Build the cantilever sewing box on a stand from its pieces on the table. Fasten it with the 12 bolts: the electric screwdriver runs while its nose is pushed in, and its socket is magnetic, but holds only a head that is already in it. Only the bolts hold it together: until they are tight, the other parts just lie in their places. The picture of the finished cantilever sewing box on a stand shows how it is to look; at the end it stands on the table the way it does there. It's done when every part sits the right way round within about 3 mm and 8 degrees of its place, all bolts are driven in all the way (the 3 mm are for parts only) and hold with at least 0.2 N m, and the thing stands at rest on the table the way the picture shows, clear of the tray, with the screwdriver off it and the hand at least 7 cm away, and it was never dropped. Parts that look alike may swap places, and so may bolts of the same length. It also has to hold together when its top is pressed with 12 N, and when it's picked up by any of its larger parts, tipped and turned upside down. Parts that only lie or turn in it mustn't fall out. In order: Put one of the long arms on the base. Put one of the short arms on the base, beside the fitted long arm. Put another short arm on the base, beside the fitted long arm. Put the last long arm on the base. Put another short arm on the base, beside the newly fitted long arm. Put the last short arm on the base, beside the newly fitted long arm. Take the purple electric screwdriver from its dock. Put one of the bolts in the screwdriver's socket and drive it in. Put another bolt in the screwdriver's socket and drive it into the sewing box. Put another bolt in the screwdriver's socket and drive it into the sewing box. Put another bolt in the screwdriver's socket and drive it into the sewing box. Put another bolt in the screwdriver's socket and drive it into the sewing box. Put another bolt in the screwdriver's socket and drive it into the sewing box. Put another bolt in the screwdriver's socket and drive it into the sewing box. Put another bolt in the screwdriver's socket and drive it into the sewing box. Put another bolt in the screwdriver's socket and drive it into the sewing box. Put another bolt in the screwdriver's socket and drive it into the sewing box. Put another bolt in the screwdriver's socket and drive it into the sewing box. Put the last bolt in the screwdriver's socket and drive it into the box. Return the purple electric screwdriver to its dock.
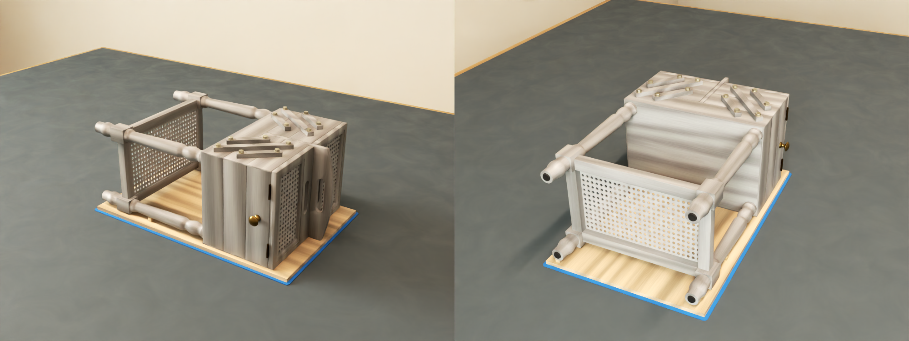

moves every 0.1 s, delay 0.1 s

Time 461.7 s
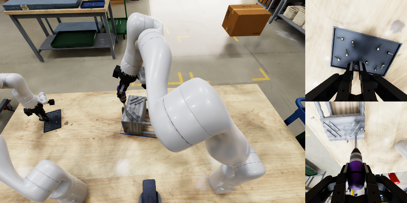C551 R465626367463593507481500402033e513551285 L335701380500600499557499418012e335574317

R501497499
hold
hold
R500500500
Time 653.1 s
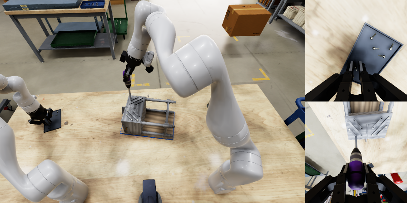C551 R468627393463593507481500402033e519549312 L340701373500600500567500574012e355559327

R500501500
R500502499
R500503499 L500501500
R500504499 L500501500500500500497
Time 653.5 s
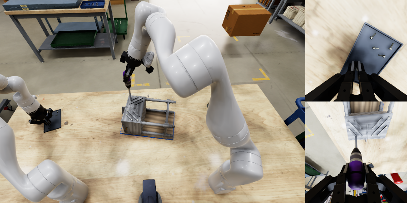C551 R468628393463592508480500402033e519549312 L340701373500600500567500574006e355559327

R500506500
R499507500
hold
hold
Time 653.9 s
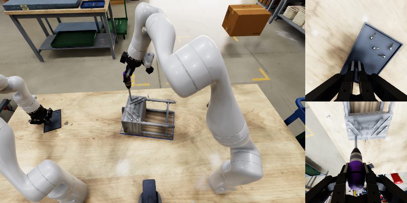C551 R468628393463593507481500402033e519549312 L340701373500600500567500574006e355559327

R499506499 L499500501
hold
L498499501
R500506499
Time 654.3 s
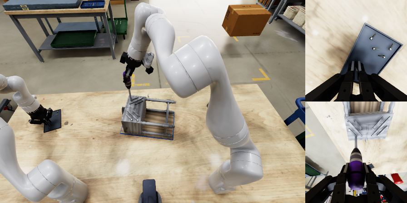C551 R468629393463593508480500402033e519549312 L340701373500600500567500574006e355560327

L499499501500500500507
R501506500
R500506501
hold
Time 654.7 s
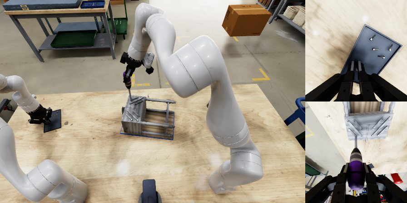C551 R468629393463592508481500402033e519549311 L339701374500600500567500574014e355560327

hold
hold
hold
hold
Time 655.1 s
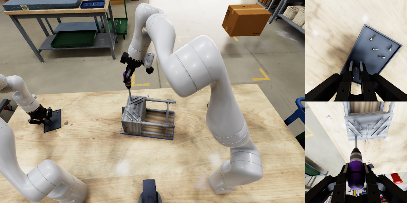C551 R468629393463592507481500402033e519549312 L339701374500600500567500574013e355560327

R499506500
L501500499
hold
L502500498
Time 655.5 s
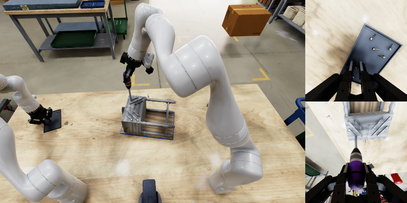C551 R468629393463593507481500402033e519549312 L340701373500600500567500574013e355559327

L502500498
L504500496
L505499496
L506499495
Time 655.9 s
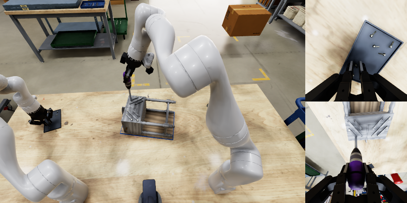C551 R468629393463593507481500402033e519549312 L341701372500600500567500574013e355559327

R500506500 L505500496
L504502497
L504502497
L503502497
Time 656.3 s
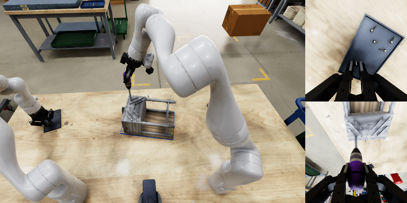C551 R468629393463593507481500402033e519549312 L343701371500600500567500574013e356558326

hold
hold
L501502500500500500493
R500506500 L501502500500500500493
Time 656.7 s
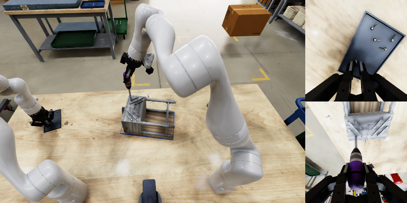C551 R468629393463593507481500402033e519549312 L343701370500600500567500574013e357557326

L501502500500500500493
hold
hold
hold
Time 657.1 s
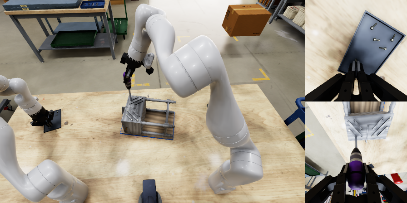C551 R468629393463592507481500402033e519549312 L343701370500600500567500574002e357557326

hold
hold
hold
hold
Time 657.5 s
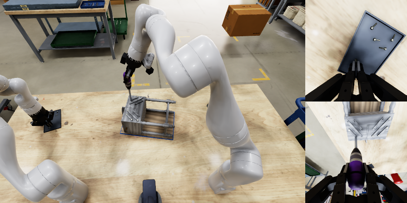C551 R468630393463592507481500402033e519549312 L343701370500600500567500574002e357557326

hold
hold
hold
hold
